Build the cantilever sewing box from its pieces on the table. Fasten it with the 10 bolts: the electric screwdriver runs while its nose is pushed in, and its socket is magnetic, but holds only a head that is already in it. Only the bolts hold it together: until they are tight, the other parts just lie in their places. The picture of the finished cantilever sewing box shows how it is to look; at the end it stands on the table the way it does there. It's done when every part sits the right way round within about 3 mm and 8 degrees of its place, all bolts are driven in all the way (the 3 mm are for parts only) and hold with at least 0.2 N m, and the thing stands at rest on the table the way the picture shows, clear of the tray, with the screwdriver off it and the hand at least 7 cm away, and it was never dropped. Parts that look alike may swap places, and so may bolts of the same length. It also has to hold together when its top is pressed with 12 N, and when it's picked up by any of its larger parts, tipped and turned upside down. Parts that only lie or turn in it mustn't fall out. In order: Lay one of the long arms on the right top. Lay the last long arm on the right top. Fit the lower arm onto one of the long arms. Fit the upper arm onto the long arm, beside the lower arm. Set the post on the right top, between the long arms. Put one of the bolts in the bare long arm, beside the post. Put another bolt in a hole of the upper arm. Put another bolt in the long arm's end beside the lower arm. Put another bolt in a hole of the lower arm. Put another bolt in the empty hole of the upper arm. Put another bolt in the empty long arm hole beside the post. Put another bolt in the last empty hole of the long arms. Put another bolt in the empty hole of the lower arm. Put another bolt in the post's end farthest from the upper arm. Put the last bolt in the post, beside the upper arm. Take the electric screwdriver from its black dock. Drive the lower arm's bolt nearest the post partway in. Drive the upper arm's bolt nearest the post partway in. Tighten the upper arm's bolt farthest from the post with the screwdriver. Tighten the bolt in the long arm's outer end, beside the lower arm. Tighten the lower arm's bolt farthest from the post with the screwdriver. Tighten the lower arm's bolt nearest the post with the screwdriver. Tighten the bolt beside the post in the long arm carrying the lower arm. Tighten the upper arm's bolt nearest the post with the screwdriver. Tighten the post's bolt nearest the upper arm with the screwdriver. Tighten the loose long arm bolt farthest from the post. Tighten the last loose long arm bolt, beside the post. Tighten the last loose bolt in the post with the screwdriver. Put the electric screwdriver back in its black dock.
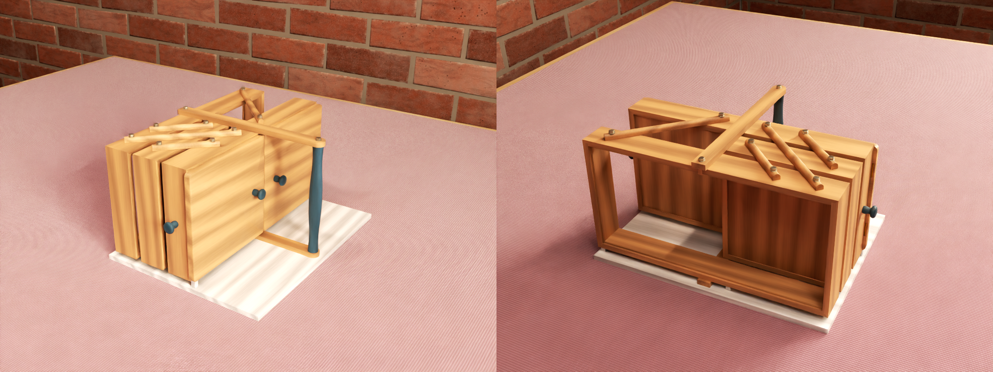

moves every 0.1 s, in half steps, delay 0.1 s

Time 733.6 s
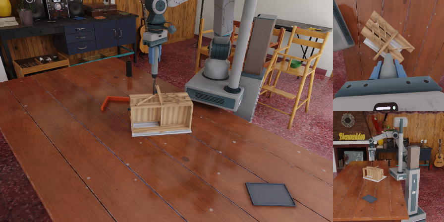C531 R491588501499600501441500419035e566509545

R501450504
R501474519
R502492540
R505500566
R508502585
